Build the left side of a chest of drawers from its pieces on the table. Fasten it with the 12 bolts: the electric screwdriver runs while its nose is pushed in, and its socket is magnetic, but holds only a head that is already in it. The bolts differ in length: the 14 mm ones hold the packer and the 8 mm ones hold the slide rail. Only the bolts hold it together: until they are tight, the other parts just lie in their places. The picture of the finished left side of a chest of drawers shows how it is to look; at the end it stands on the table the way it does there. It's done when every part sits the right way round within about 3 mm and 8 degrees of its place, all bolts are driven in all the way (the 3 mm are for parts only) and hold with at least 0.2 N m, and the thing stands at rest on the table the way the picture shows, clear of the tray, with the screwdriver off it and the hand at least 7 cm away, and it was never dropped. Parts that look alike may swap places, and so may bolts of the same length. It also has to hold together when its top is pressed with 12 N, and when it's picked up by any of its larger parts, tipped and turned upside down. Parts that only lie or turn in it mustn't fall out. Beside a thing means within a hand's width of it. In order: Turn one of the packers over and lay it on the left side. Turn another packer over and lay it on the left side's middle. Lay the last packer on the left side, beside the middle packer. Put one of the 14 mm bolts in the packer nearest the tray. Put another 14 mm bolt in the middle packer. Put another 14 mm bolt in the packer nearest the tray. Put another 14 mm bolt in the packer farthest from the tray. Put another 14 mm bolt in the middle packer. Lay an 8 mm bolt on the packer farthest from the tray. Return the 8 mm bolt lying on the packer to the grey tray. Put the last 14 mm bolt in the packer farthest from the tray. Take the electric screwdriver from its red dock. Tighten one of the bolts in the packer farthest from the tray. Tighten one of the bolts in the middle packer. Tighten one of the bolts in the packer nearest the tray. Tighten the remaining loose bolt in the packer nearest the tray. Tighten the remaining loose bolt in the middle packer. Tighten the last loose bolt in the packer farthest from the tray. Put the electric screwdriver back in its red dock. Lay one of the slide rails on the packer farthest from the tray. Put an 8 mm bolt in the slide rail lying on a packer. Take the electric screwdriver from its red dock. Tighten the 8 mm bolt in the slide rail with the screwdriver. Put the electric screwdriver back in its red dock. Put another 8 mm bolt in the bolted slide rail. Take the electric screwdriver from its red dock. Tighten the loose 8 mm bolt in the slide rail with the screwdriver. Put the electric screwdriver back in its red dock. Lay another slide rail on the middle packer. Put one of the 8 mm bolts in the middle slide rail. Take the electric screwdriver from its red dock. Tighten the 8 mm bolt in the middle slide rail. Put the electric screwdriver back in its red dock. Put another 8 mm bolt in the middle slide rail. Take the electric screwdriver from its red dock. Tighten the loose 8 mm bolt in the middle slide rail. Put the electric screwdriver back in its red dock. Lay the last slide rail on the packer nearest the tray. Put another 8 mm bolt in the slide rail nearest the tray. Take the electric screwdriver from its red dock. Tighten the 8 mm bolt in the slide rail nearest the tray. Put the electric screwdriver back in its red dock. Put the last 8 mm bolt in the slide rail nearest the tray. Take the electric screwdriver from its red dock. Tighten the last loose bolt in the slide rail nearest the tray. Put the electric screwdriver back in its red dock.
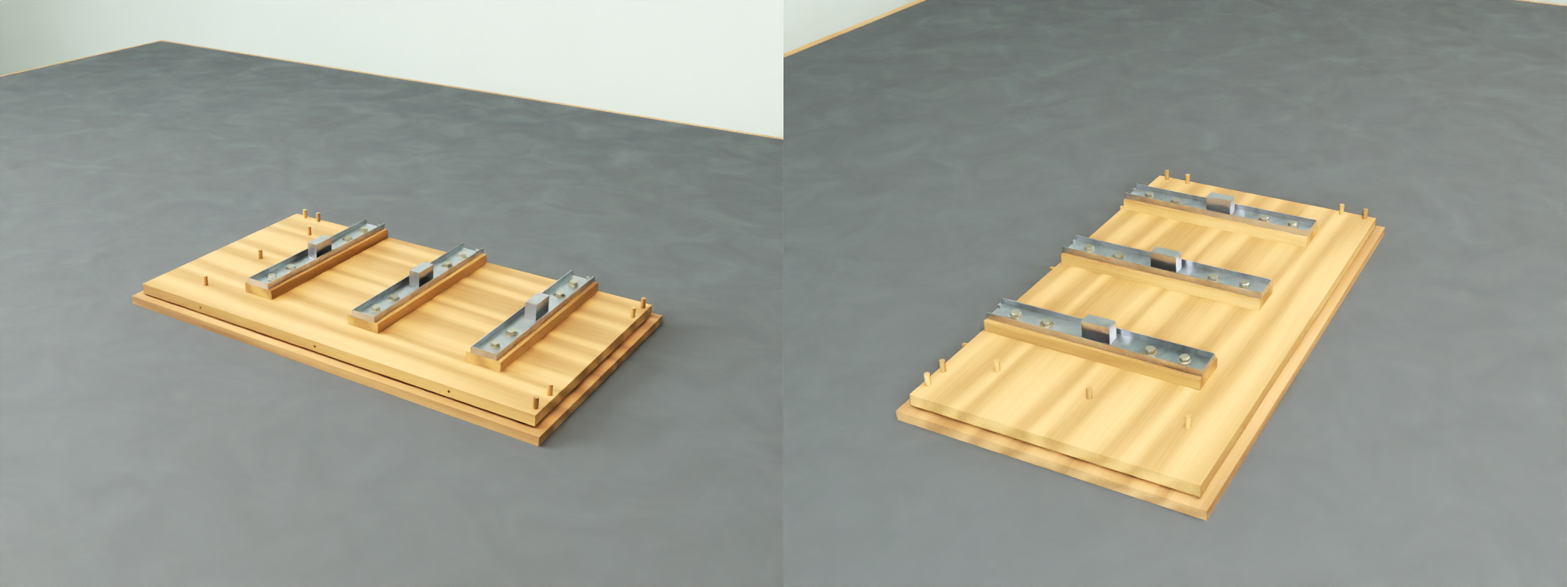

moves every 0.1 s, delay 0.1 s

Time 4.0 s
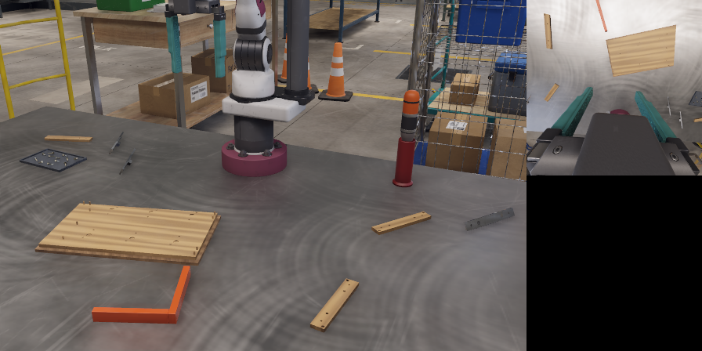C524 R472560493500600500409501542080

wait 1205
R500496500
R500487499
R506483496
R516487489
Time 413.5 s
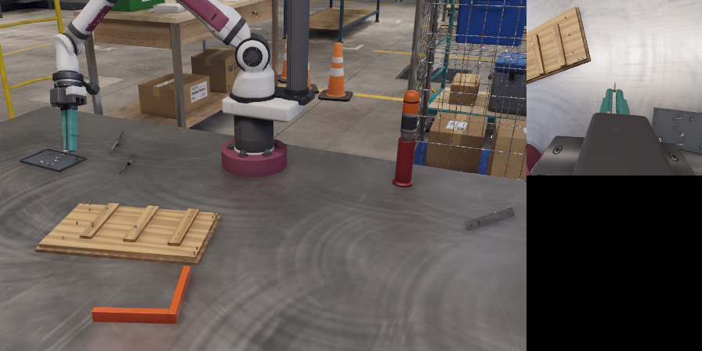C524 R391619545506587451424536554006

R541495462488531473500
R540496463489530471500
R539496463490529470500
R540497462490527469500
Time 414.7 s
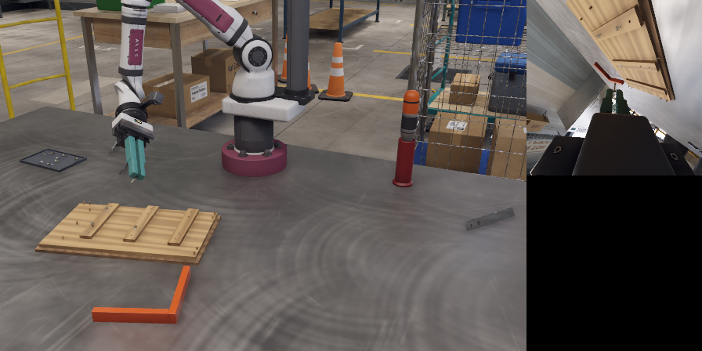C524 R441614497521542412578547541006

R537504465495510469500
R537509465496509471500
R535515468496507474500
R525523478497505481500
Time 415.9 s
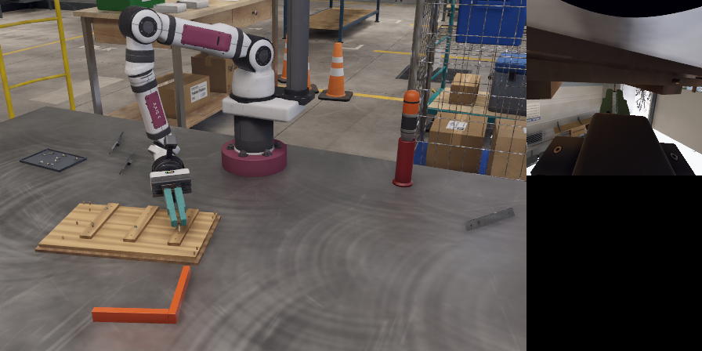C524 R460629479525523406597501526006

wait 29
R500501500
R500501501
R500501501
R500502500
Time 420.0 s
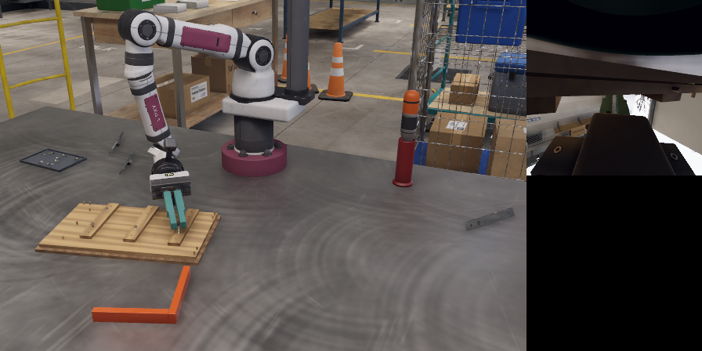C524 R460631479525523406597501526006

R500503500
R500502500
R500501500
hold
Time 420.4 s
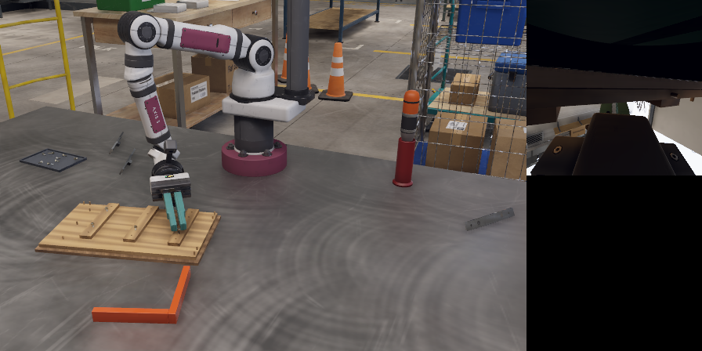C524 R460632479525523406597501526006

hold
hold
hold
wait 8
R500500500500500500514
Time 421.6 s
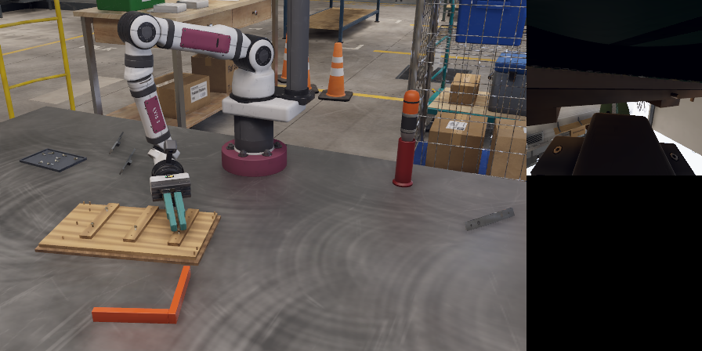C524 R460632479525523406597501526006

R500500500500500500504
hold
hold
hold
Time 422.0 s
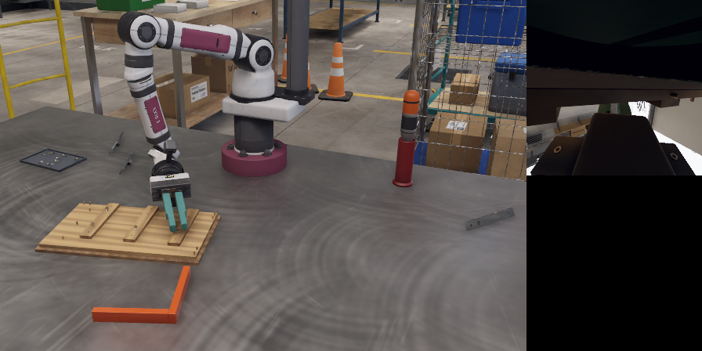C524 R460632479525523406597501526010

hold
hold
hold
hold
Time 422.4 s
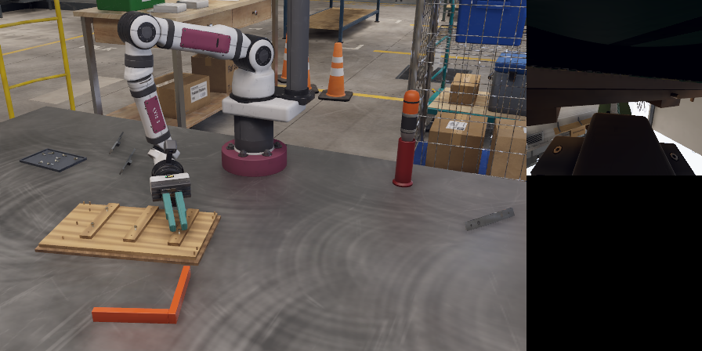C524 R460632479525523406597501526010

hold
hold
hold
hold
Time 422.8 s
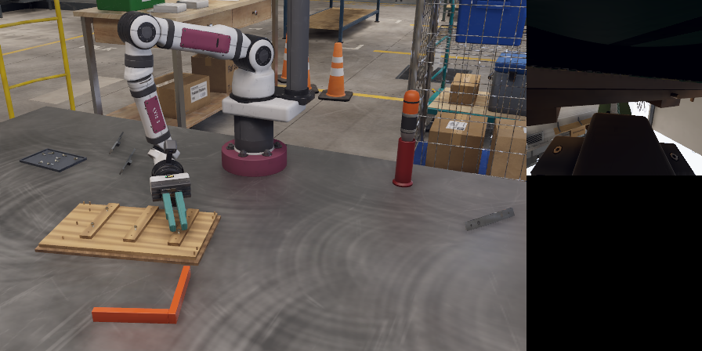C524 R460632479525523406597501526010

hold
hold
hold
hold
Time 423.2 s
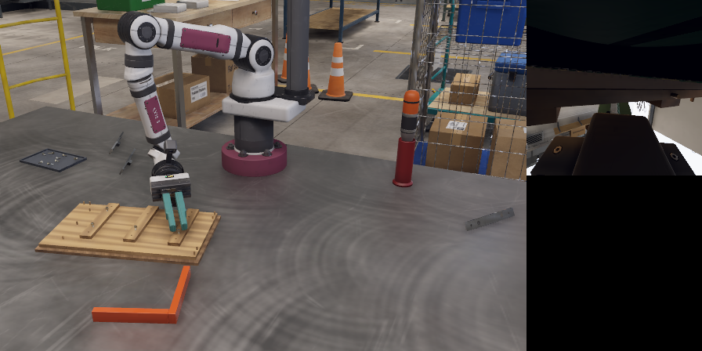C524 R460632479525523406597501526010

hold
hold
hold
hold
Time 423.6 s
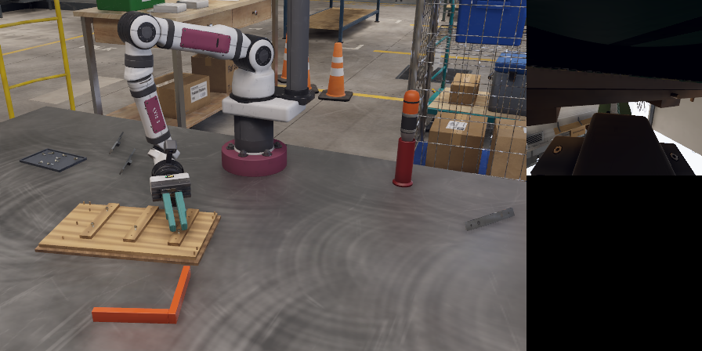C524 R460632479525523406597501526010

hold
hold
hold
hold
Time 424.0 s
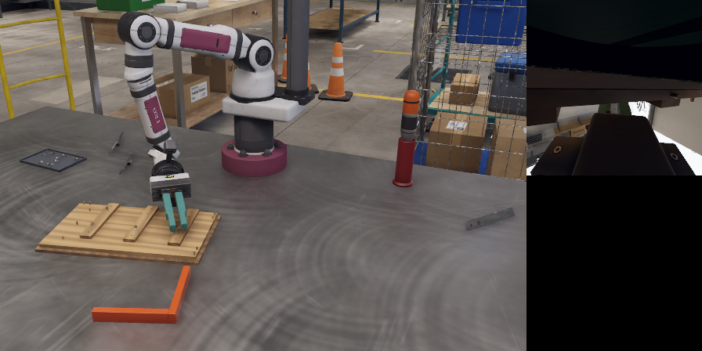C524 R460632479525523406597501526010

hold
hold
hold
hold
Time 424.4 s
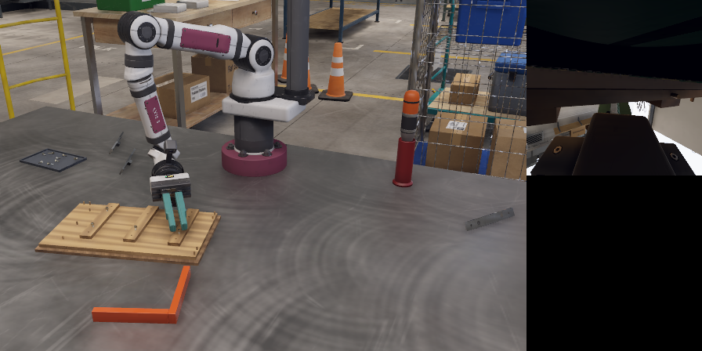C524 R460632479525523406597501526010

hold
hold
hold
hold
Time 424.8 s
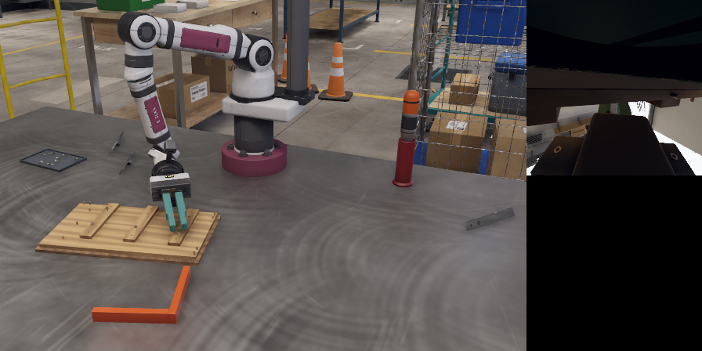C524 R460632479525523406597501526010

hold
hold
hold
hold
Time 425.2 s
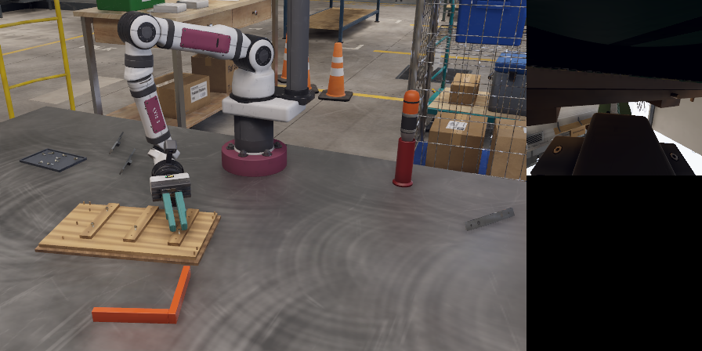C524 R460632479525523406597501526010

hold
hold
hold
hold
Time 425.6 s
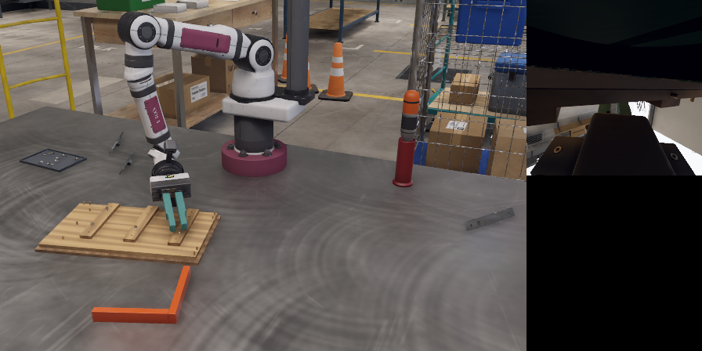C524 R460632479525523406597501526010

hold
hold
hold
hold
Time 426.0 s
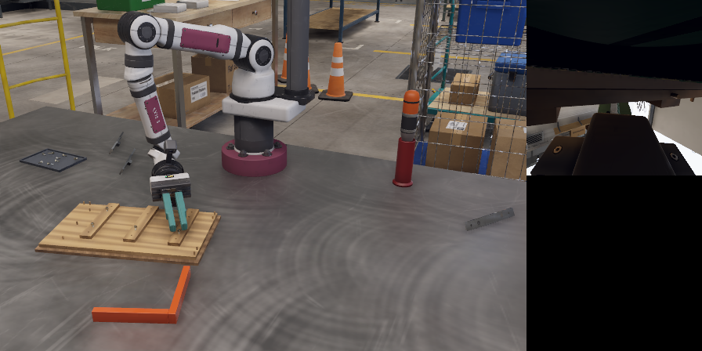C524 R460632479525523406597501526010

hold
hold
hold
hold
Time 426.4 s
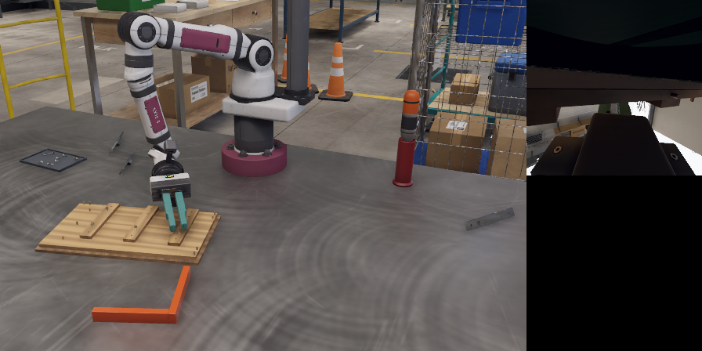C524 R460632479525523406597501526010

hold
hold
hold
hold
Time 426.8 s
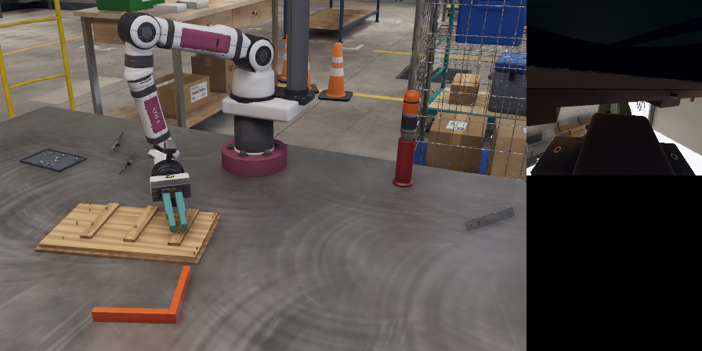C524 R460632479525523406597501526010

hold
hold
hold
hold
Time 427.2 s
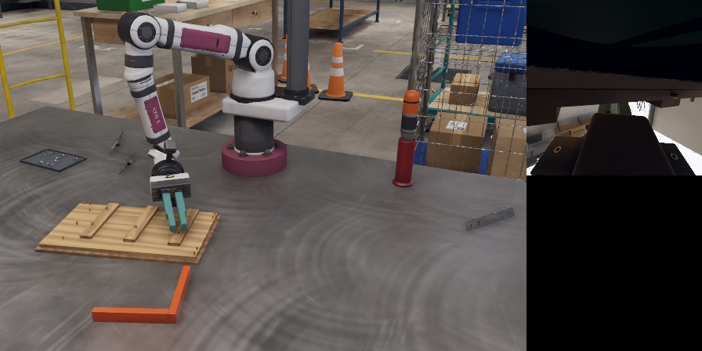C524 R460632479525523406597501526010

hold
hold
hold
hold
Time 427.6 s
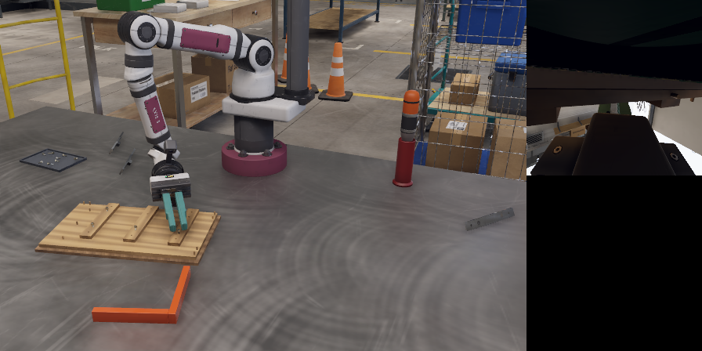C524 R460632479525523406597501526010

hold
hold
hold
hold
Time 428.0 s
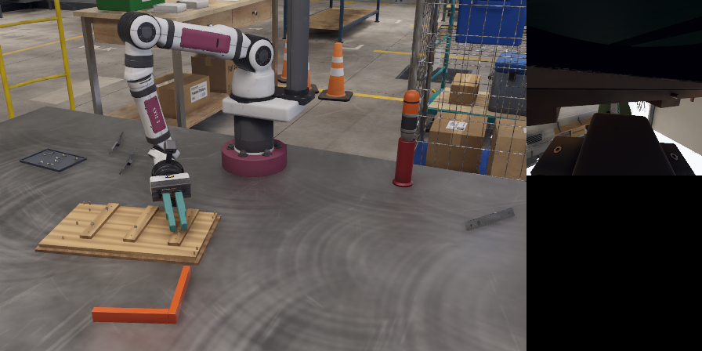C524 R460632479525523406597501526010

hold
hold
hold
hold
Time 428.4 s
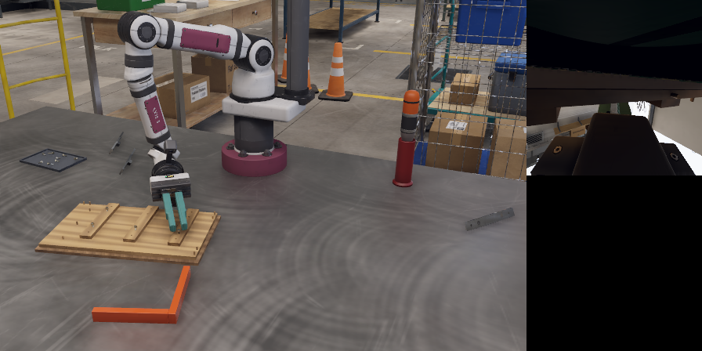C524 R460632479525523406597501526010

hold
hold
hold
hold
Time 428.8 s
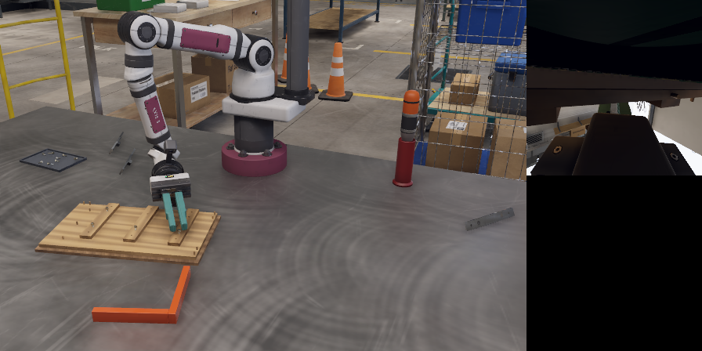C524 R460632479525523406597501526010

hold
hold
hold
hold
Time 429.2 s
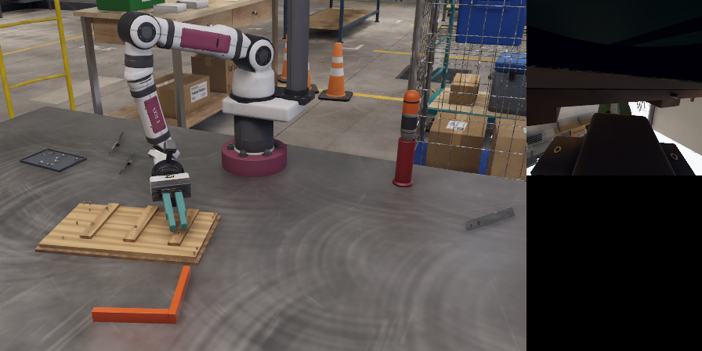C524 R460632479525523406597501526010

hold
hold
hold
hold
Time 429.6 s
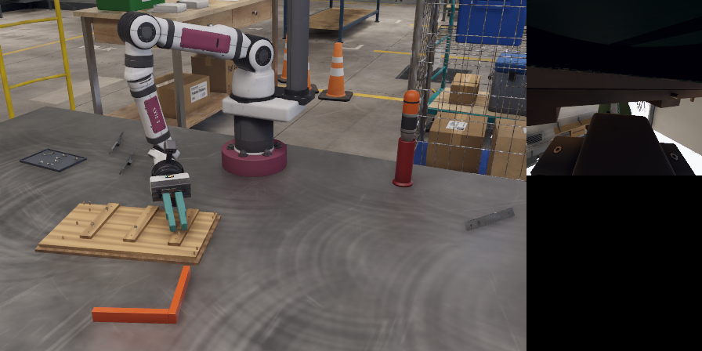C524 R460632479525523406597501526010

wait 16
R500494500
R500484500
R495475505502501498500
R487469513505502495500
R477473521509503491500
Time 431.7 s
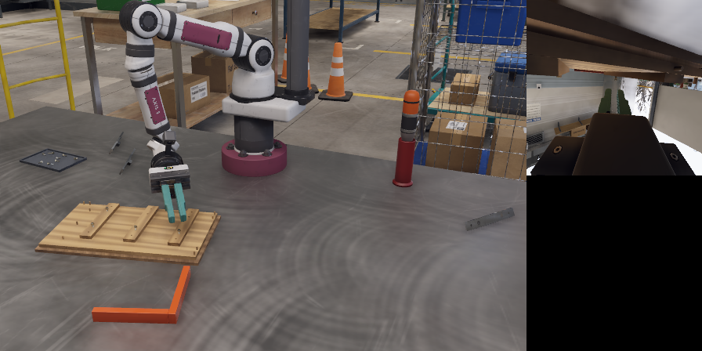C524 R457622482524526406597497524010

R467482528512505489500
R462490533514506487500
R460494537516507486500
R459498538517509486500
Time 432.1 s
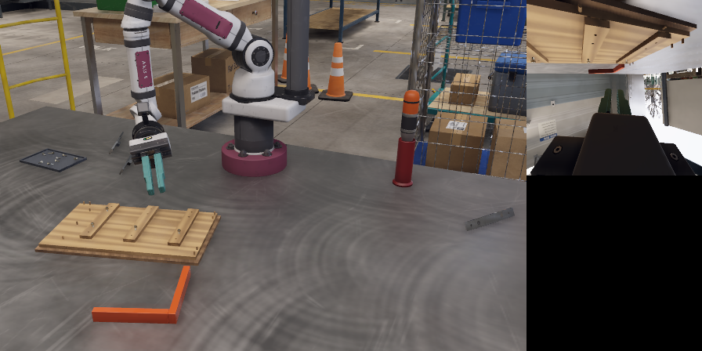C524 R445617494523538410596478515010

R458502538518511485500
R458504538518512485500
R459504539519514486500
R459502539520515486500
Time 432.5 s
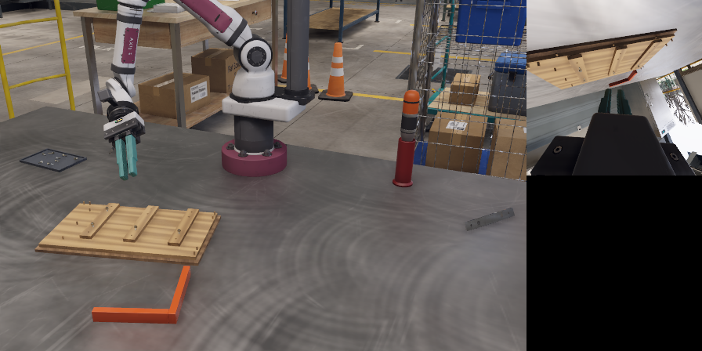C524 R427617510519555419589456491010

R459499539520516486500
R459500539520518487500
R459503539520519488500
R460504538519520489500
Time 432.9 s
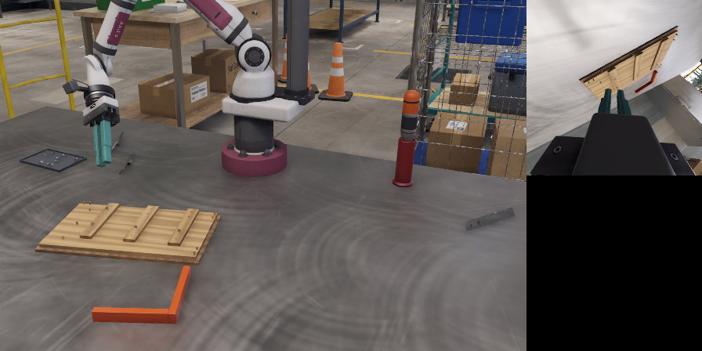C524 R408617529514575435570446453010

R460503538518521490500
R459502539518521491500
R458502540518522493500
R458503541517522494500
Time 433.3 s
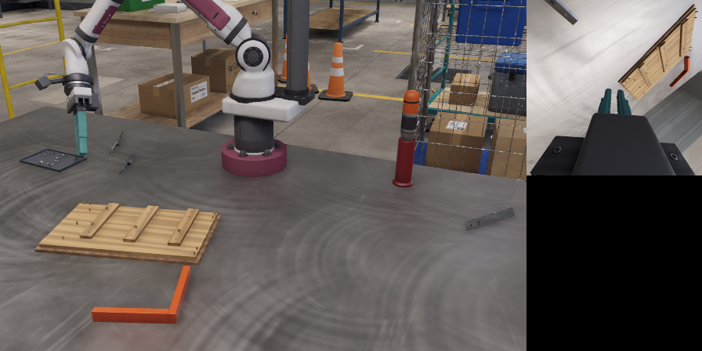C524 R393618544509586450546452426010

R458503541516521495500
R459505541515521496500
R460508540514520498500
R461512540513519499500
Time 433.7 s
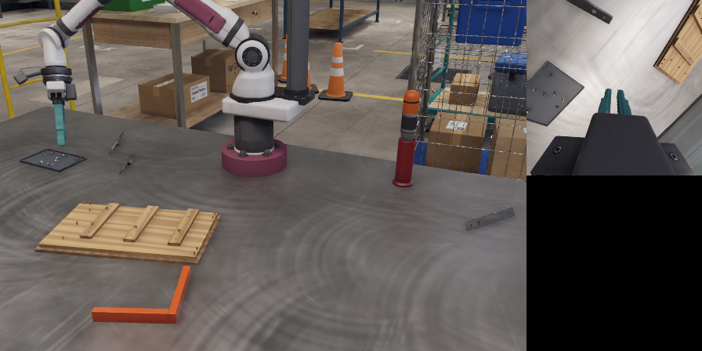C524 R374620563503595470514470406010

R460516540512518500500
R466522533510515500500
R477529523507512501500
R487529513505507502500
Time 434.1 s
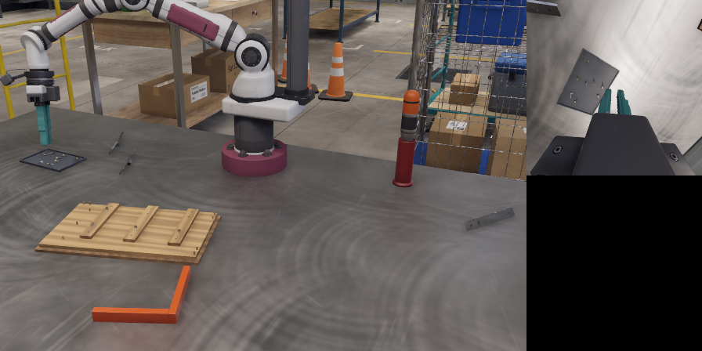C524 R360629577500598483492483402010

R494522505
R498514501501501501500
R500509500
hold
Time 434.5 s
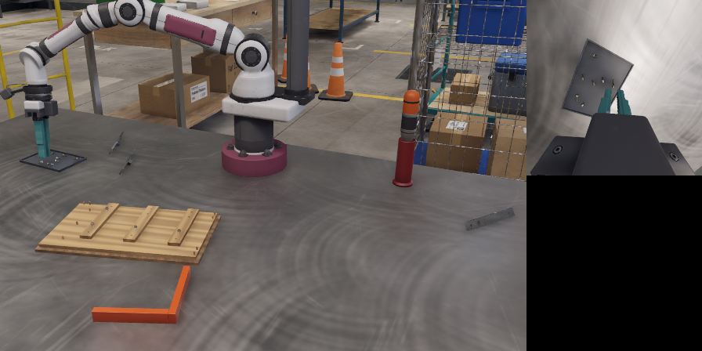C524 R359636578498599485489485402010

hold
hold
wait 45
R500502499500498500500
R500503499500496500500
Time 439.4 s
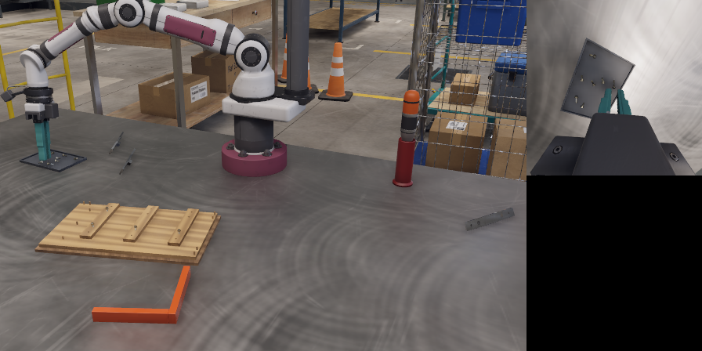C524 R359636578498599485490485402010

R500503499500496500500
R500503500500497500500
R501503500500498500500
R501503500
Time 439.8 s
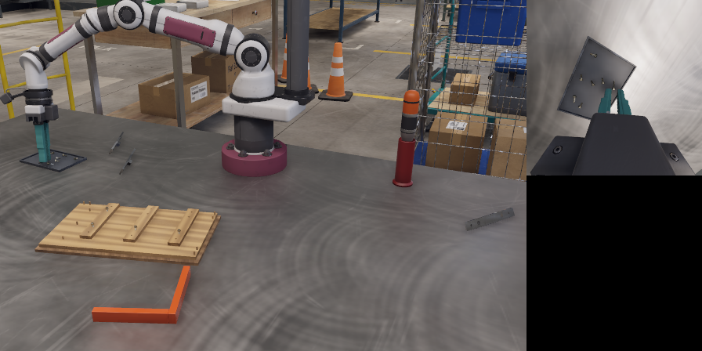C524 R359638578499599485495485401010

R500503499
R500503500
hold
R500502500
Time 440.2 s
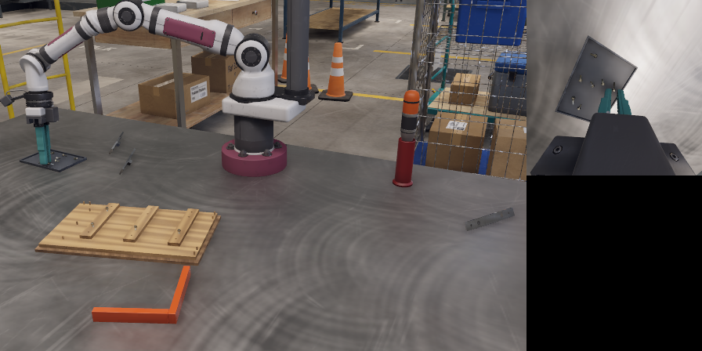C524 R359639577499599485495485401010

R500501500500500500490
hold
hold
hold
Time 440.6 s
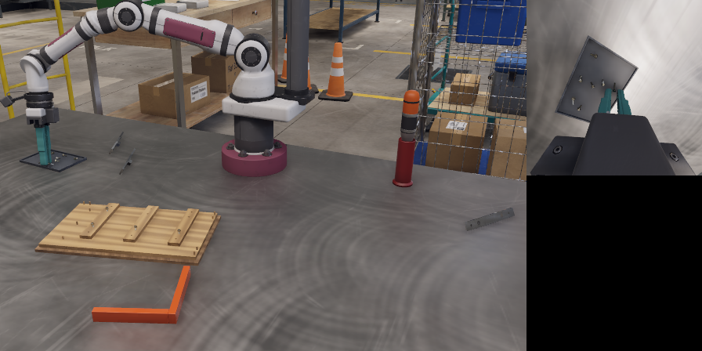C524 R359639577499599485495485401006

hold
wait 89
R500495500
R500486500
R504476495498496499500
